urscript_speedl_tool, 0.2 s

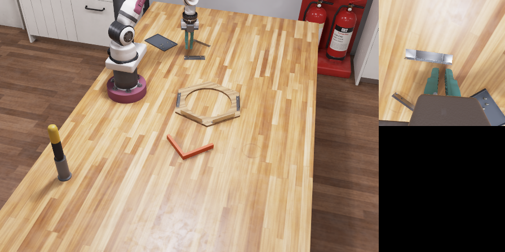R 20 1043 1754, -1 100 2, -100 -1 -8, 10. Camera 1107, 1 66 75, 100 -2 0

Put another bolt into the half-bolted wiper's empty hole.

speedl(in_tool([-0.200, 0.099, 0.033, -0.01, -0.01, -0.05]), a=5)
rq_move(222)
